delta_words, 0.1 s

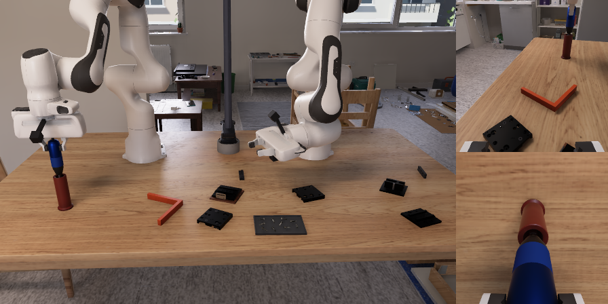R -531 419 1059, 0 100 0, -100 0 -3, 35. L 87 436 1080, -95 12 -30, -30 1 95, 59. Camera 631, 0 38 92, 100 0 0

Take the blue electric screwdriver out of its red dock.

R up 40 near 1 tipaway 0 close 35 L right 28 down 4 away 4 tipaway 3 cw 9 tipright 14 open 21
